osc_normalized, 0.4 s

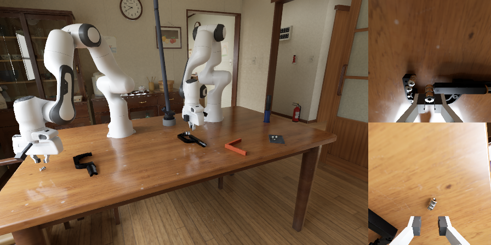R 377 -736 811, 0 0 -100, -41 -91 0, 26. L 326 42 831, 0 0 -100, 99 10 0, 13. Camera 1354 -440 1218, -88 37 -30, 39 92 -3

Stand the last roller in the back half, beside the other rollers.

[0.000, 0.000, 0.000, 0.000, 0.000, 0.000, 0.36, -0.195, -0.197, 0.019, -0.009, -0.001, 0.428, 1.00]
